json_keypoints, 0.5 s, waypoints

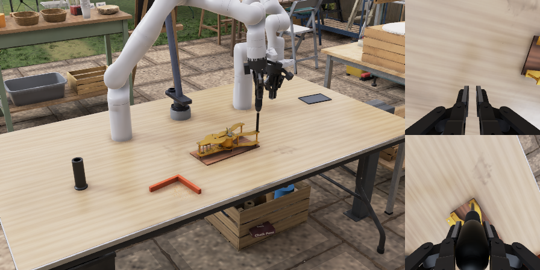R 451 117 249, 4 10 -99, 87 -50 -1, 34. L 338 286 171, 0 0 -100, 20 -98 0, 11. Camera 1775 -952 876, -77 47 -44, 52 85 -1
{"right": {"points": [445.5, 105.0, 368.3, 427.4, 130.2, 249.4, 473.8, 103.4, 248.7]}, "left": {"points": [337.2, 286.9, 290.9, 340.6, 271.2, 171.0, 334.5, 301.5, 170.9]}}

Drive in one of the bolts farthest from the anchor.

{"right": {"points": [444.6, 104.5, 359.0, 431.5, 128.1, 240.0, 469.8, 105.9, 239.6]}}
